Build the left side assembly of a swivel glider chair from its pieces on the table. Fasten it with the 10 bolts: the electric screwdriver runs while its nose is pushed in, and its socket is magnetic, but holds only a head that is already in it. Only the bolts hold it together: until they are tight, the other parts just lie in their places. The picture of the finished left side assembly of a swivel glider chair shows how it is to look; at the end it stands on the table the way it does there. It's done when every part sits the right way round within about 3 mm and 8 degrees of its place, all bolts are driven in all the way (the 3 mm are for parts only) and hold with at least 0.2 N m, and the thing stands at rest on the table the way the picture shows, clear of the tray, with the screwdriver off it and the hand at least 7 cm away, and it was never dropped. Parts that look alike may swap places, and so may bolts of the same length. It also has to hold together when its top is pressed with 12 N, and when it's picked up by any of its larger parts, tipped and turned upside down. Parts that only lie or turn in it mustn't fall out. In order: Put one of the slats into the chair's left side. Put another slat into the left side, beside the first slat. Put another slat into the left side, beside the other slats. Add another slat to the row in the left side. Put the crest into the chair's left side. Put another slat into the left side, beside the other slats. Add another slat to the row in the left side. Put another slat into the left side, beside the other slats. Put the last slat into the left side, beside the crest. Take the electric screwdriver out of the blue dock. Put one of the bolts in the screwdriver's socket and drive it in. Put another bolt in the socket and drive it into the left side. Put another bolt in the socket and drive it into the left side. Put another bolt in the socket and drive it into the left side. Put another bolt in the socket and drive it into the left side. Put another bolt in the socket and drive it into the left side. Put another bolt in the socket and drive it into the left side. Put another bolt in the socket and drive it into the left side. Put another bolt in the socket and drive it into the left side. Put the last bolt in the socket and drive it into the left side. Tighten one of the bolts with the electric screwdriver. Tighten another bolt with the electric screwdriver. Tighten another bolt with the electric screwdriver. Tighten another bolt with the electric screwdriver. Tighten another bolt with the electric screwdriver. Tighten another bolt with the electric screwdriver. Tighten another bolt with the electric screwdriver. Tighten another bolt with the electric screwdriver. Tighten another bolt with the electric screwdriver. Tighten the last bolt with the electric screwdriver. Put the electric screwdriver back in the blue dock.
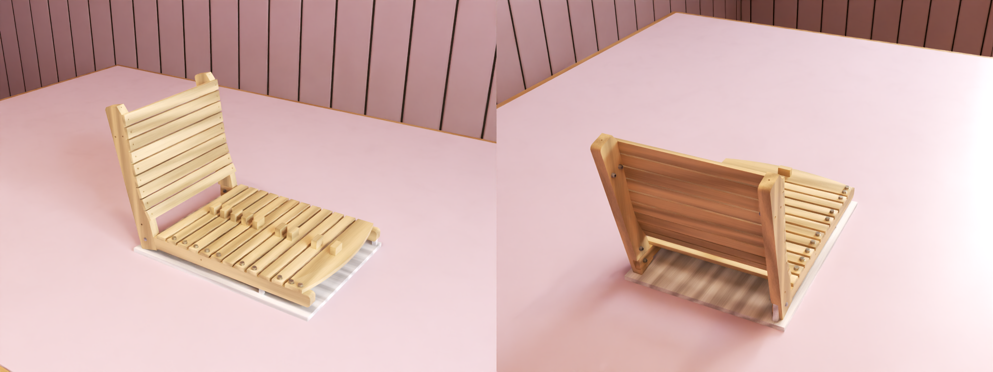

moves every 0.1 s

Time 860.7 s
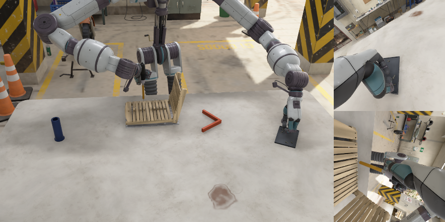C533 R487700640584543532459514590000t586617598i531558600m507549587e357633640 L649737571489599507498493600002t524458633i527426635m509445593e639657703

R500502500
hold
R500501500
hold
